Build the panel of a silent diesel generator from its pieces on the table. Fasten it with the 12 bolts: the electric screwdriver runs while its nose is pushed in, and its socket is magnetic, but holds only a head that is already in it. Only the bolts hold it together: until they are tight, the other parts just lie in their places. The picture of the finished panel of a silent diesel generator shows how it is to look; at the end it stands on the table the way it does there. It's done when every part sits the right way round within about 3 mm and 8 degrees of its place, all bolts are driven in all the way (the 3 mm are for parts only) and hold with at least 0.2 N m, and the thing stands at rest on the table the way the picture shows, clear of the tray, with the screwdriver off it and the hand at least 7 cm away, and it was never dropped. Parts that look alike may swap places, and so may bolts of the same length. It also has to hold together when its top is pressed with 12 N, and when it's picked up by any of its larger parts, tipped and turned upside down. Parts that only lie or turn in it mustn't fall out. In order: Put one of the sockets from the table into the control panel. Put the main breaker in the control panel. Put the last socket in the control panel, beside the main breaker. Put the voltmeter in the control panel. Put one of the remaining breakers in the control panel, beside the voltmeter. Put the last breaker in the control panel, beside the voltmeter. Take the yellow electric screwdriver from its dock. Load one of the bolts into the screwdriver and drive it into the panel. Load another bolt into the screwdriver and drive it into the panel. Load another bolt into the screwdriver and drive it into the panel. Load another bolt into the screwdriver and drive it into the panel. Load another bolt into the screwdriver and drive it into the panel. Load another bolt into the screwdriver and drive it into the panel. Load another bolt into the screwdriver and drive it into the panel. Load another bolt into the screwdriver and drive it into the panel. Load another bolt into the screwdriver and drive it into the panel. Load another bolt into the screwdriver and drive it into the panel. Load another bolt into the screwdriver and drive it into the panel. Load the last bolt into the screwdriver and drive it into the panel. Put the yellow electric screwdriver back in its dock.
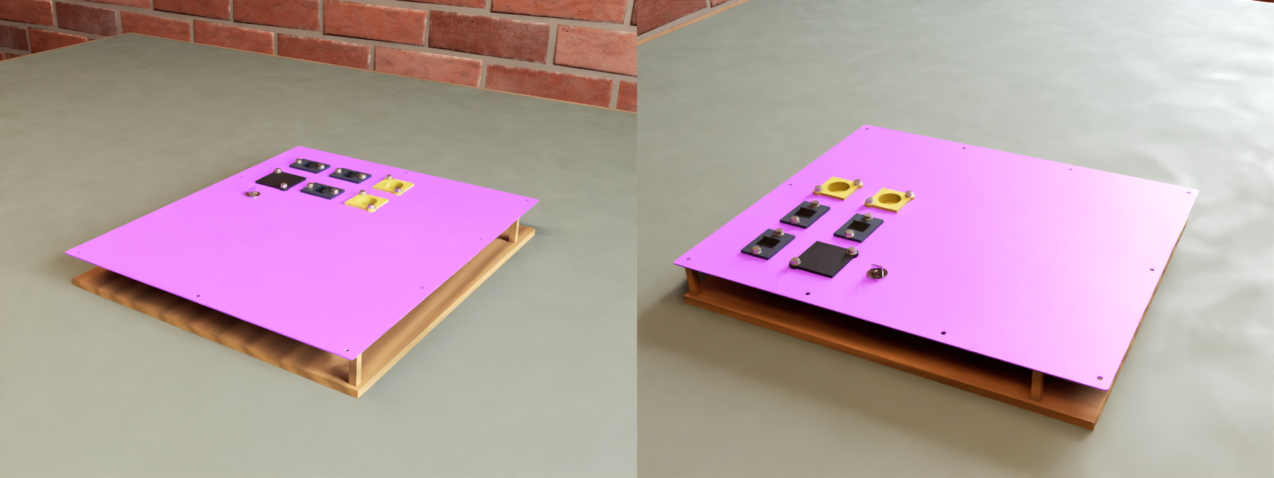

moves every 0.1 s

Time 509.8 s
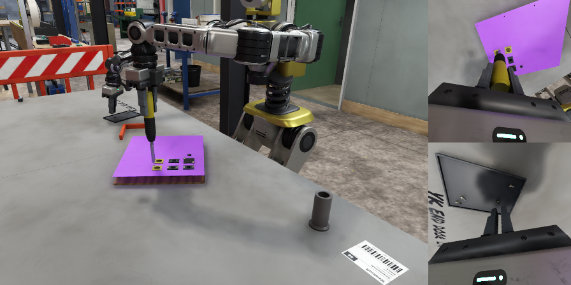C524 R387619608484599504478500403008e454539641 L458575471500600500546500589030e526527446

L500490500
L500490500
L500492500
hold
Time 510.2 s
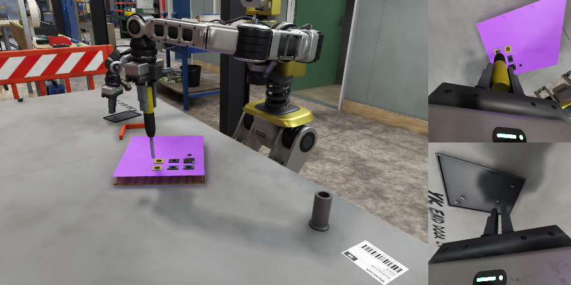C524 R387619608484599504478500403008e453539641 L458572471500600500546500589030e526525447

hold
hold
L500499500
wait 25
R500501500
R500503500
R501506500500499500500
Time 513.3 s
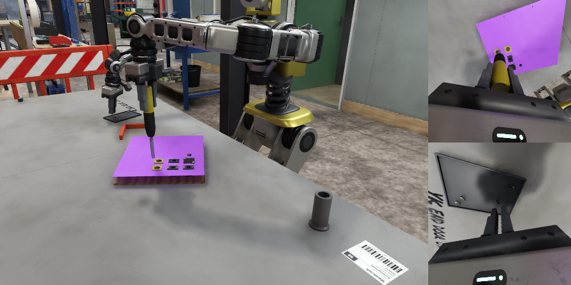C524 R387620608484599504477500403008e453539641 L458572471500600500546500589030e526525447

R501508500
R500509500500499500500
R500509500
R501507499500499500500
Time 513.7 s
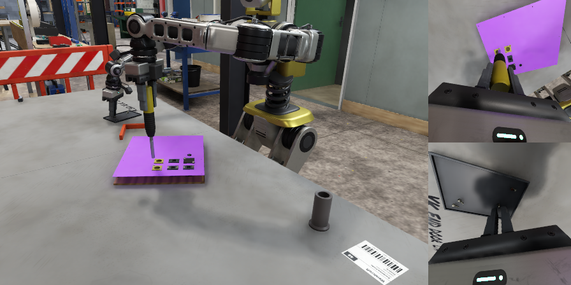C524 R388624608485599504479501402008e453540640 L458572471500600500546500589030e526525447

R500504499
hold
R500501500
R500501500500500500492
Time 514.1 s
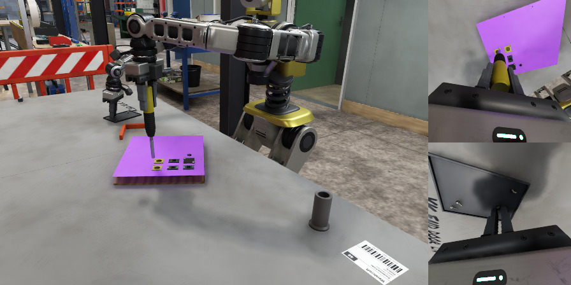C524 R388625608484599504479500402008e453540639 L458572471500600500546500589030e526525447

hold
hold
R500501501
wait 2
R500500501
R500497501
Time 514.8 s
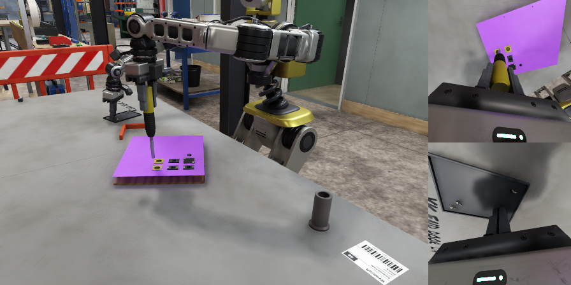C524 R388625608485599504479500402002e453540639 L458572471500600500546500589030e526525447

R500491500
R501482498499500500500
R504477494498501499500
R509477486495502497500
